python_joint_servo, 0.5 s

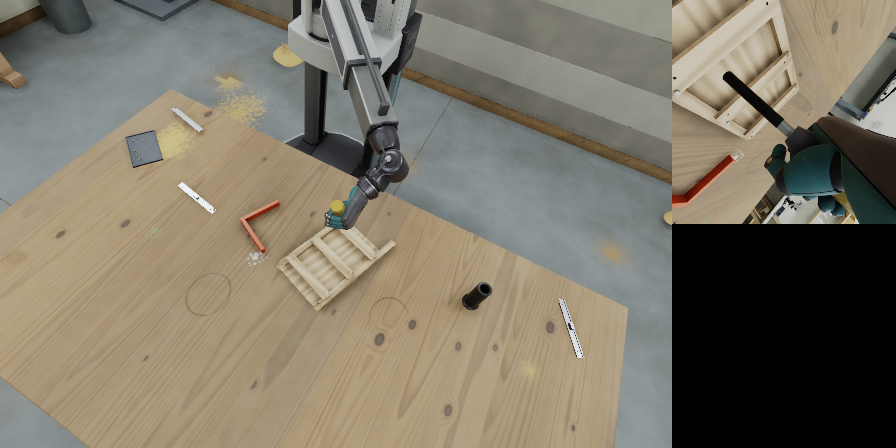R joints -44 80 170 -59 -69 -11, 657 329 153, 37 -87 -34, 75 49 -44, 0, tips 36 65 101, 19 31 74, 5 29 74, -8 26 68, -20 28 67. Torso joints 660. Base. Camera 1123 573 943, -50 -21 -84, -49 87 7
arm.servo_j([-0.772, 1.388, 0.170, -1.034, -1.210, -0.191])
arm.gripper.move(0.000)
arm.move_thumb(0.036, 0.065, 0.101)
arm.move_index(0.019, 0.031, 0.074)
arm.move_middle(0.005, 0.029, 0.074)
arm.move_ring(-0.008, 0.026, 0.068)
arm.move_little(-0.020, 0.028, 0.067)
torso.move(0.660)
base.move(0.000, 0.000, 0.000)

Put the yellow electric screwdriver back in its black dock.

arm.servo_j([-0.769, 1.391, 0.168, -1.028, -1.207, -0.192])
arm.move_thumb(0.034, 0.068, 0.100)
arm.move_index(0.020, 0.030, 0.067)
arm.move_ring(-0.009, 0.027, 0.057)
arm.move_little(-0.018, 0.029, 0.053)
base.move(0.000, 0.078, 0.000)
